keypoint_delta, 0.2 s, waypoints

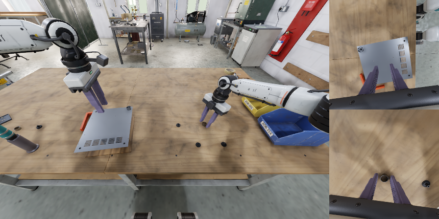R 238 513 402, -15 98 -9, 50 0 -87, 40. L -266 321 340, 0 100 1, 8 1 -100, 38. Base. Head 0 45. Camera 531, 0 71 71, 100 0 0

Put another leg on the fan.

R500501500500500499500500499 L486488474492500498509501498
